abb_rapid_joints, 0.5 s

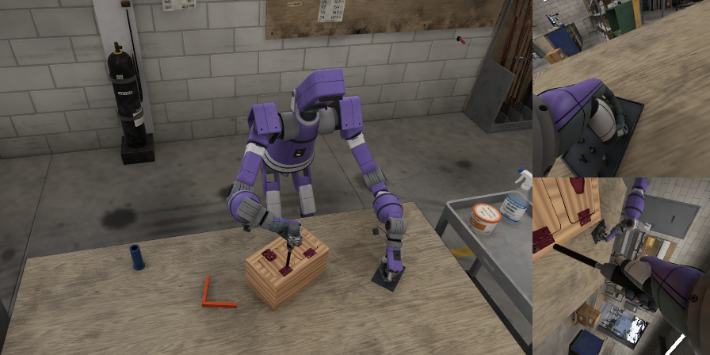R joints 80 30 -6 75 82 -81 -124, 681 -228 327, 88 25 -40, -32 94 -11, 0, tips 65 96 79, 21 30 74, 6 27 61, -11 24 60. L joints 61 22 -24 68 39 -55 12, 643 176 3, -1 -27 -96, -100 6 -1, 0, tips 18 -41 105, 19 -55 107, 7 -45 64, -10 -42 57. Torso joints 416. Base. Camera 1487 -604 1386, -73 22 -64, 27 96 3
T_ROB_R: MoveAbsJ [80.3,29.9,-6.2,75.3,81.6,-81.3,-123.8], vmax, fine, tool0;
T_ROB_R: g_MoveTo 0.0;
T_ROB_R: Set_thumb [64.8,95.8,78.6];
T_ROB_R: Set_index [21.0,30.3,74.2];
T_ROB_R: Set_middle [5.9,26.9,61.3];
T_ROB_R: Set_ring [-11.1,24.1,60.2];
T_ROB_L: MoveAbsJ [61.4,21.9,-24.1,68.2,39.2,-54.7,12.0], vmax, fine, tool0;
T_ROB_L: g_MoveTo 0.0;
T_ROB_L: Set_thumb [17.9,-40.6,105.2];
T_ROB_L: Set_index [19.5,-54.6,107.3];
T_ROB_L: Set_middle [6.5,-44.8,63.8];
T_ROB_L: Set_ring [-9.8,-42.4,56.6];
Set_torso [416.0];
Set_base [0.0,0.0,0.0];

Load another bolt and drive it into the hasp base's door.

T_ROB_R: MoveAbsJ [76.4,27.7,-14.6,99.5,61.6,-79.8,-84.8], vmax, fine, tool0;
T_ROB_R: Set_thumb [64.6,95.2,80.2];
T_ROB_R: Set_index [21.1,30.1,70.6];
T_ROB_R: Set_middle [5.6,29.1,60.1];
T_ROB_R: Set_ring [-11.2,27.2,54.5];
T_ROB_L: MoveAbsJ [51.3,30.7,-19.9,83.4,43.2,-57.8,13.2], vmax, fine, tool0;
T_ROB_L: g_MoveTo 0.1;
T_ROB_L: Set_thumb [19.0,-43.5,104.2];
T_ROB_L: Set_index [19.8,-51.9,105.9];
T_ROB_L: Set_middle [6.5,-44.9,63.7];
T_ROB_L: Set_ring [-9.7,-41.7,57.2];
Set_base [-0.2,0.0,0.0];
